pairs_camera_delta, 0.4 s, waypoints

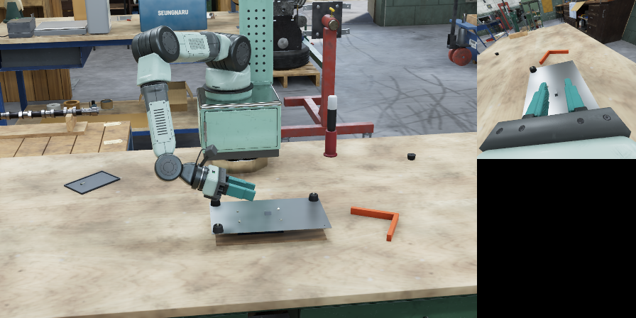R 30 86 1706, 95 28 11, 0 37 -93, 33. Camera 838, -2 -93 -38

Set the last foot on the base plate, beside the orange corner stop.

position x=+80 y=-28 z=+64 rotation rx=-2.2 ry=-23.4 rz=+0.7 grip=+7
